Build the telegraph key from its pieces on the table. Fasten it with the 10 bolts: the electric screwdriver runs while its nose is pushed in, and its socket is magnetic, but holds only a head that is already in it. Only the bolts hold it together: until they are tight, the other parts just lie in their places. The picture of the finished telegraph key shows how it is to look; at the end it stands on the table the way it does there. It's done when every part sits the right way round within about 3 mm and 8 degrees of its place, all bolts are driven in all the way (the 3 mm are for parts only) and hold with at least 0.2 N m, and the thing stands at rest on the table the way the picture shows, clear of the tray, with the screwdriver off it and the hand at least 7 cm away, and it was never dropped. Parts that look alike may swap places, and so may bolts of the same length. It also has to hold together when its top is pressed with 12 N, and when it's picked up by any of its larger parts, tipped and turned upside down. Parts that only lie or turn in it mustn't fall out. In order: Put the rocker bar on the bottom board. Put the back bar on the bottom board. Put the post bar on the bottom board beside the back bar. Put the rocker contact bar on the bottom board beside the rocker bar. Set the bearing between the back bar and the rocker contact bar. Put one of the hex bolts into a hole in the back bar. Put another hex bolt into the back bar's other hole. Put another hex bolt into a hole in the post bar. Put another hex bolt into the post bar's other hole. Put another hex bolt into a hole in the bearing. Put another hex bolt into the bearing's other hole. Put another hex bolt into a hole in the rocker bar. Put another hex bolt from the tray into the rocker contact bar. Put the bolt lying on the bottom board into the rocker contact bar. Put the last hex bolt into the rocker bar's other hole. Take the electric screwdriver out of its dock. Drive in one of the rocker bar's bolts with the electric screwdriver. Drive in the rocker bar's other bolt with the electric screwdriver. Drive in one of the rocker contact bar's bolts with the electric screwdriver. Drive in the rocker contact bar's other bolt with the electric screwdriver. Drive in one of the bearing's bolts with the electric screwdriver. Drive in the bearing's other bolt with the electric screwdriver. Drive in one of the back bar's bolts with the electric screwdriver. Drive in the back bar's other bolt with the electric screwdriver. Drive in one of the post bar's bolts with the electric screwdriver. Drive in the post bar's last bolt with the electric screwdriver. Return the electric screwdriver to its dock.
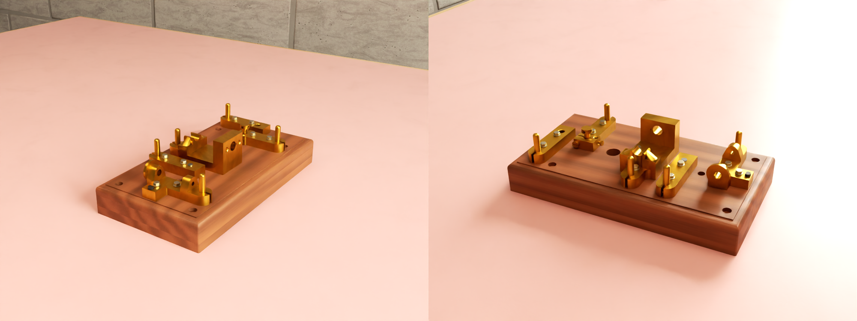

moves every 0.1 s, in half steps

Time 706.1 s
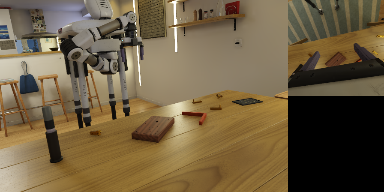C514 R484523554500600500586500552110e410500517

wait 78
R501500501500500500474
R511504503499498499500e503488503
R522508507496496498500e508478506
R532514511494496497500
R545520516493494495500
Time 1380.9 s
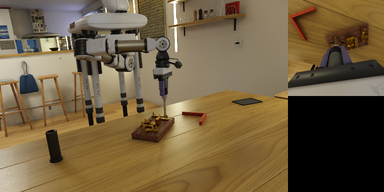C514 R521560488499600500452500412031e431501497

hold
hold
R501510499
hold
hold
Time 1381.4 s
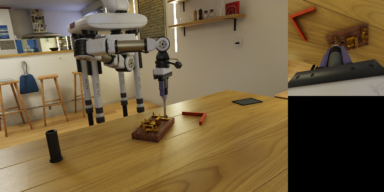C514 R521560488499600501452500412031e431501497

hold
hold
hold
hold
hold
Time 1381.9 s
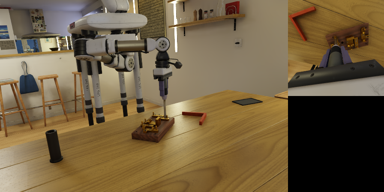C514 R521561488499600501452500412031e431501497

R500510500
hold
hold
hold
hold
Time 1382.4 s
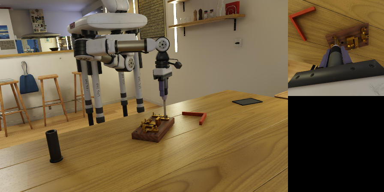C514 R521561488499600500452500412031e431501497

R500510500
hold
hold
R499508499
hold
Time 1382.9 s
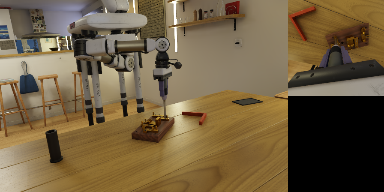C514 R520561488499600500452500412031e431501497

R500510500
hold
hold
hold
hold
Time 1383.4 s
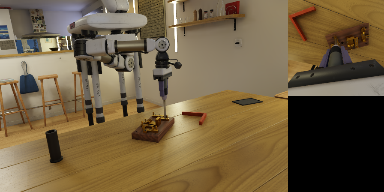C514 R520561488499600500452500412031e431501497

hold
hold
hold
hold
hold
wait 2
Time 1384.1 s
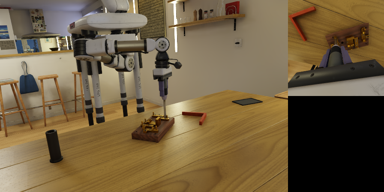C514 R520561488499600500452500412031e431501497

hold
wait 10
R500506500
R500494500
R500482500
R497470500
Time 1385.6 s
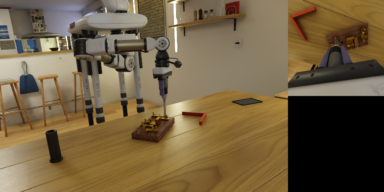C514 R521559488499600500452500412031e431501497

R493462504
R480476513
R474494516
R483506511
R493510504
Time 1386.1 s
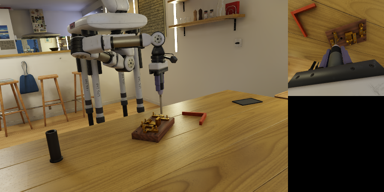C514 R516555491500600500452500412031e427499500

hold
hold
hold
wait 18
R500500500
R501504501
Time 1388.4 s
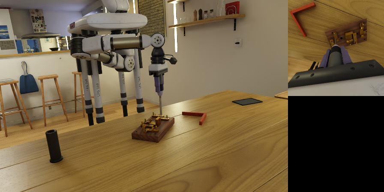C514 R516556491499600501452500412031e426499500

R501508501
R501506499
R500504497
R499502499
R500504500
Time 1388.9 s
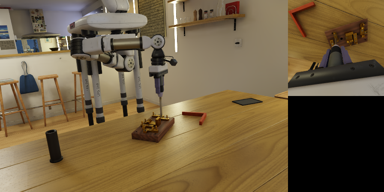C514 R516558491500600500452500412031e426500500

R500508500
R499510501
R497510500
R497510500
R500510500
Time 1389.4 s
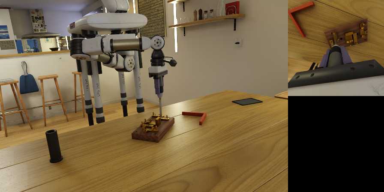C514 R516559491499600500452500412031e426500500

R500510500
hold
R500508500
R500508500
R499510499
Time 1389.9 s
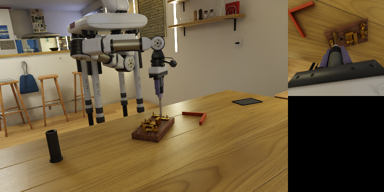C514 R516559491499600500452500412031e426500500

hold
hold
R500508500
hold
hold
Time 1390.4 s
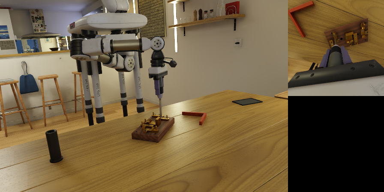C514 R516559491500600500452500412031e426501500

R499508499
hold
R499510499
hold
R500508500
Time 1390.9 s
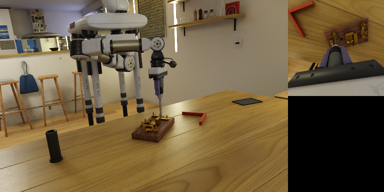C514 R515560491500600501452501412031e426501500

R500508500
R500510500
hold
R500508500
hold
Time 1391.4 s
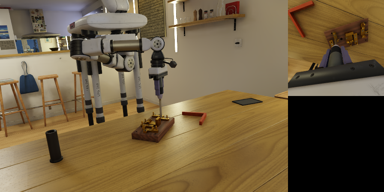C514 R516560491500600500452500412031e426501500

R500510500
R501510501
hold
hold
hold
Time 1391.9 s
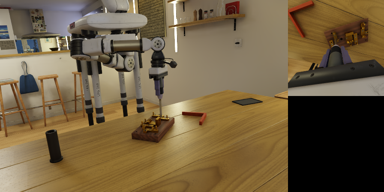C514 R516560491499600500452500412031e426501500

hold
hold
R501510499
hold
hold
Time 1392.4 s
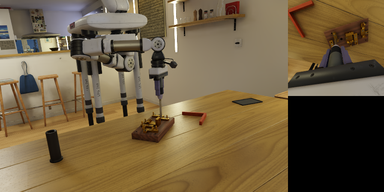C514 R516560491499600500452500412031e426501499

R500510500
hold
hold
hold
hold
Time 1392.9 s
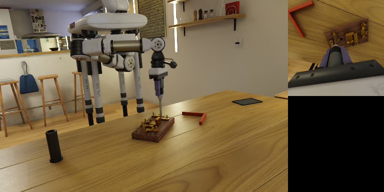C514 R516560491499600500452500412031e426501499

hold
hold
hold
R501510499
hold
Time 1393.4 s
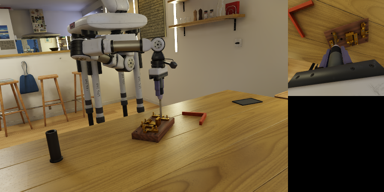C514 R516560491499600500452500412031e426501499

R499510499
hold
hold
hold
hold
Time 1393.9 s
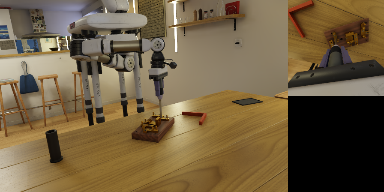C514 R516561491500600501452500412031e426501499

R501508499
hold
hold
R500508500
hold
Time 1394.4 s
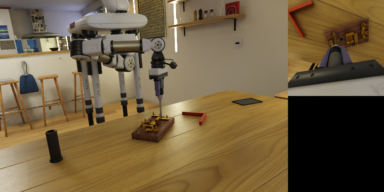C514 R516561491499600500452500412031e426501499

R500508500
hold
R500510500
hold
hold
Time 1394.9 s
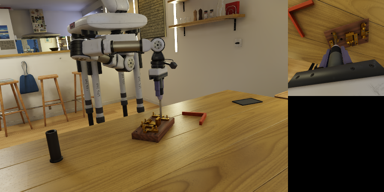C514 R516561491499600500452500412031e426501499

R500510500
hold
hold
hold
hold
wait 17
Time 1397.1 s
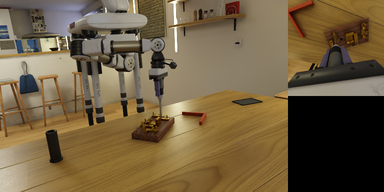C514 R516561491499600500452500412031e426501499

hold
hold
R500502500
R499494501
R497482503
R496470504
